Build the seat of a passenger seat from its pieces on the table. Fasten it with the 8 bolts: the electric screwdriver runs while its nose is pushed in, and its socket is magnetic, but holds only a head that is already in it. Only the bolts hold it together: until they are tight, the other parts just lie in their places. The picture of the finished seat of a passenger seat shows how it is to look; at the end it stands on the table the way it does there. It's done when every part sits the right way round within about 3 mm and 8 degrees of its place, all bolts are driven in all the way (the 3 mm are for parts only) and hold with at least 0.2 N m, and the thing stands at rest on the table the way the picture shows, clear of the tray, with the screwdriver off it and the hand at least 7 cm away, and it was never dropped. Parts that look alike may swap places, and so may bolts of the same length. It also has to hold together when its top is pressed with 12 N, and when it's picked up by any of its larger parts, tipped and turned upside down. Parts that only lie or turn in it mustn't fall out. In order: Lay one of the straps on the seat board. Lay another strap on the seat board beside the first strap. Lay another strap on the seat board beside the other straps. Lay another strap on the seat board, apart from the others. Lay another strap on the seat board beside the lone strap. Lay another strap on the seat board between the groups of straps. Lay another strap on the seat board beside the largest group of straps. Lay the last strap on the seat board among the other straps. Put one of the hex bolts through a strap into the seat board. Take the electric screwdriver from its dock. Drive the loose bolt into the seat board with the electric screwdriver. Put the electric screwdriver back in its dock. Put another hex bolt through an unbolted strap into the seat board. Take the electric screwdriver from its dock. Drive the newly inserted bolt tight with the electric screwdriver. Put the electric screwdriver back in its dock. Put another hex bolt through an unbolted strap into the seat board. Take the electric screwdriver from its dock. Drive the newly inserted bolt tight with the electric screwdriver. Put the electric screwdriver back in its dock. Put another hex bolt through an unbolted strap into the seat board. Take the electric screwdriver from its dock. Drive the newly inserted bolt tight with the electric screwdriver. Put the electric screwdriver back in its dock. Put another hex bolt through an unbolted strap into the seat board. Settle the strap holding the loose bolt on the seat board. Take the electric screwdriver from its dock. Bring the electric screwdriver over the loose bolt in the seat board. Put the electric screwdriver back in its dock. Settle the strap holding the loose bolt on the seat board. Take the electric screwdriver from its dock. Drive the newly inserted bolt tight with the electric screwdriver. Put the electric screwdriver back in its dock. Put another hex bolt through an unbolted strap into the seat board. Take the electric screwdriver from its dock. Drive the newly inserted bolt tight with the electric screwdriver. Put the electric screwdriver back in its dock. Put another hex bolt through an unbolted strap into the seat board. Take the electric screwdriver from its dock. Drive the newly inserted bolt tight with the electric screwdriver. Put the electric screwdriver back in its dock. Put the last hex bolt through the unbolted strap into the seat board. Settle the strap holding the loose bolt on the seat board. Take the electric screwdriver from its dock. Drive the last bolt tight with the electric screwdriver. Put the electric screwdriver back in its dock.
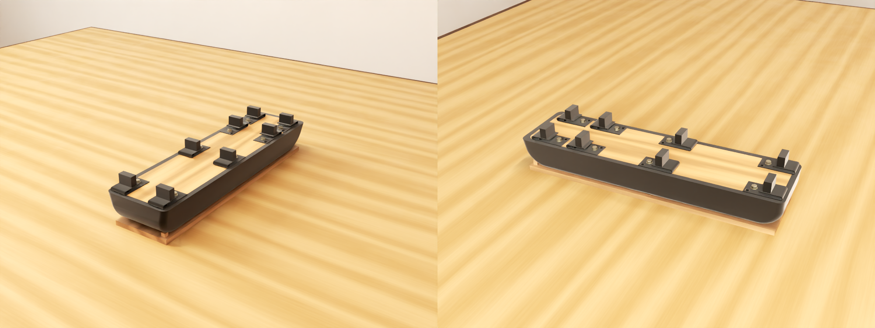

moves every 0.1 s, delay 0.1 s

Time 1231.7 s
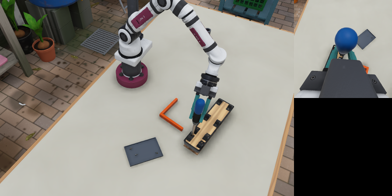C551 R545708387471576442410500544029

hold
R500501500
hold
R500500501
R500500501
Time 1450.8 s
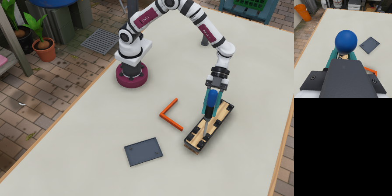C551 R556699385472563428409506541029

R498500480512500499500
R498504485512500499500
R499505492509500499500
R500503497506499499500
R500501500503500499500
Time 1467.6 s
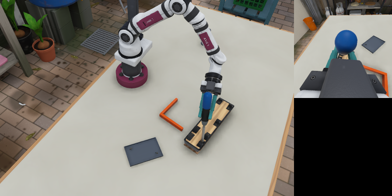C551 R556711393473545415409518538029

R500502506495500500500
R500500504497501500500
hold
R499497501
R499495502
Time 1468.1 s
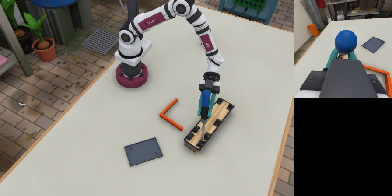C551 R555712395473538412409520537029

R500495502
R500497501499500500500
R500499500
hold
hold
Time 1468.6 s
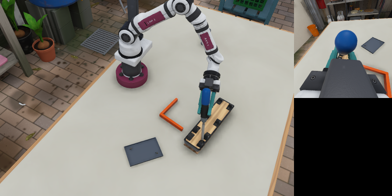C551 R555711396473538411409521537029

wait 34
R500497501
R499492501
R500486507501499501500
R503481523502495501500
R506480537504490502500
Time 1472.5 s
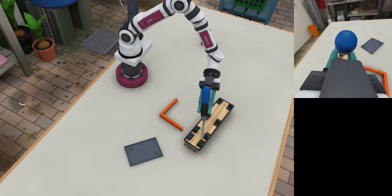C551 R556705400476539411408519533029

R507482544507485504500
R508484546508480506500
R510485547509476507500
R511485548509475507500
R512486549509473508500
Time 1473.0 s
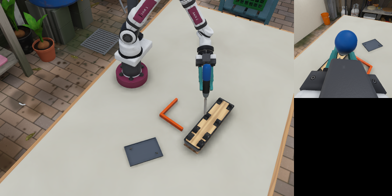C551 R560697423503550413400509501029

R513488550508472508500
R512490550507472508500
R512492550507471508500
R513493550506471507500
R515493550505471507500
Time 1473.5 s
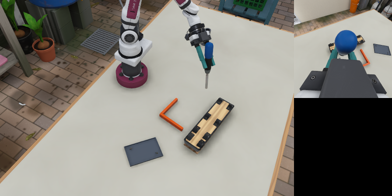C551 R568691453540564434416497446029

R517495550505471507500
R517496551504471506500
R515495553503471505500
R513495555503471505500
R511496555503472504500
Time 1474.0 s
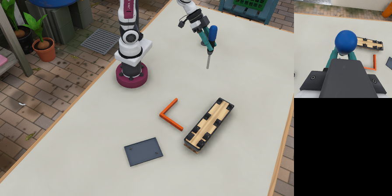C551 R577688481559573465455493411029

R511496555503472504500
R512497554503471504500
R512496553502471503500
R510495551502473502500
R509496550502474501500
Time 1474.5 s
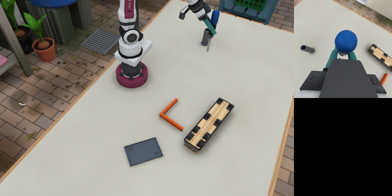C551 R583687510562578499505495400029

R510498549502475501500
R509500547502476501500
R508500547503476500500
R508501549503476500500
R509501550502476500500
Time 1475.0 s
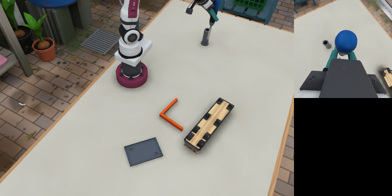C551 R588687533556579526544498410029

R509502551502477499500
R508506552503479499500
R507514546503484499500
R504529530502492499500
R501541514
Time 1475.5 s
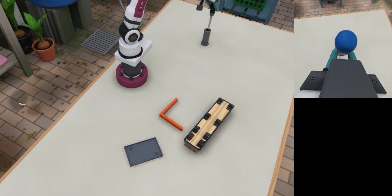C551 R592693558543578545573500431029

R500544504
R500540499
R500534497
R500527497
R501519498
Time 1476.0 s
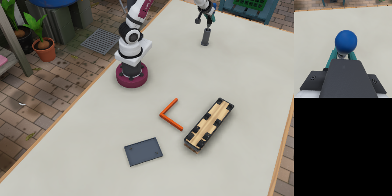C551 R593715560543577546573500432029

R500513498
R499508499
R499506500
hold
hold
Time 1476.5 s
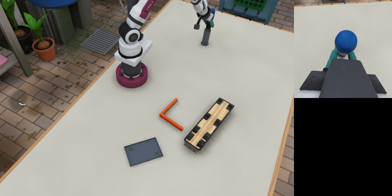C551 R592720560543577547573500432029

hold
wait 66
R500501499500500500526
hold
R500501499499500500500
hold
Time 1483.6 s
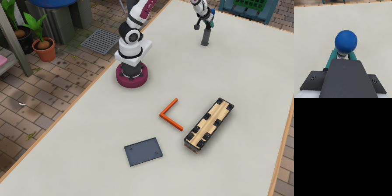C551 R592720560543577546573500432050

hold
hold
R497498497
R491495490
R483490481
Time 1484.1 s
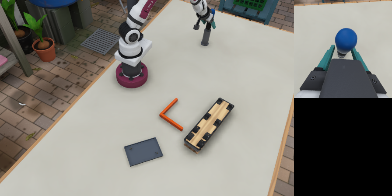C551 R591719558543577546573500432055

R474485472
R480486465
R499492460499502501500
R512498457498504502467
R517502454497507502500
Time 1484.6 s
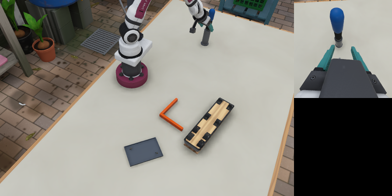C551 R587713536544578544570500429054

R517504452496509502500
R517504450496510502500
R515504449496511502500
R512507449495512503500
R509508449495512503500
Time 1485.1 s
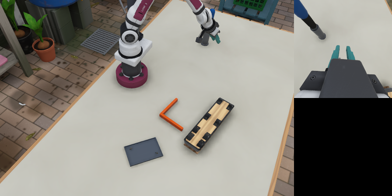C551 R594715509547583530556498417022

R506507448495512503500
R503506448496512503500
R502505448496512503500
R500506448496512504500
R498508448496513504500
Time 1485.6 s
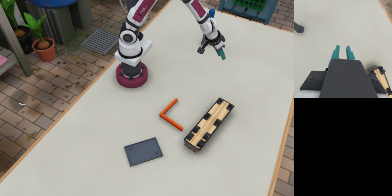C551 R595718484547587517539496408022

R495508448496513504500
R491508447496512505500
R488508447497513505500
R487507448498513505500
R486506450498513505500
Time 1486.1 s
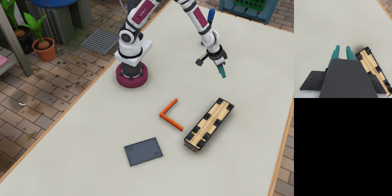C551 R590722456542591503518495402022

R484506451497513505500
R481506453498513505500
R478506454498512506500
R476506456499512506500
R474505456499513506500
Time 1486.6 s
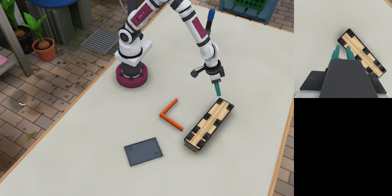C551 R577725429532595493493495400022

R471505457499513506500
R468507459500513505500
R465508460500513505500
R463507461500513506500
R462508463501512506500
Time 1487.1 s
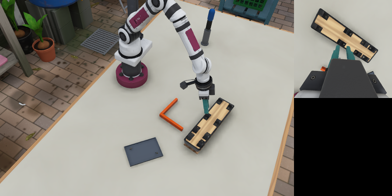C551 R561728409522597489473495404022

R460510465501512505500
R459510468501512505500
R458509470502512505500
R457509472502513505500
R456510473502512505500
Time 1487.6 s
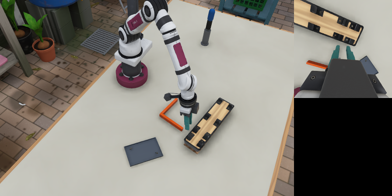C551 R538733393512599490453497412022

R454510476502512505500
R453510479502512504500
R453509482503511504500
R452508485503511504500
R450509488503511503500
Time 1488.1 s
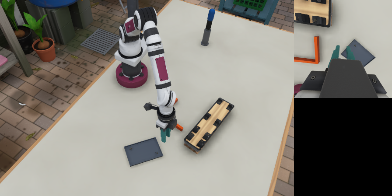C551 R510738382504600495434499425022

R449509490503511503500
R450510492503509503500
R452512492503508503500
R459512493502506502500
R468511496
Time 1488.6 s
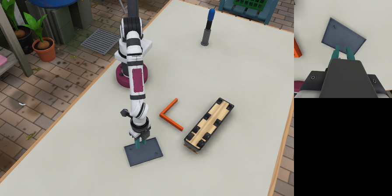C551 R487744379501600500424501435022

R478509498
R488507499
R495505500
R498502500500501501500
R499501500
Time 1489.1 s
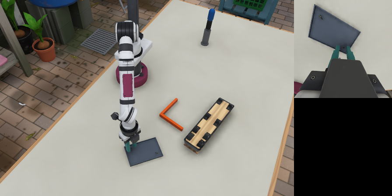C551 R481747378500600500423500436022

hold
hold
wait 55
R500500500500500500497
R500501500500499500500
R500503500500498500500
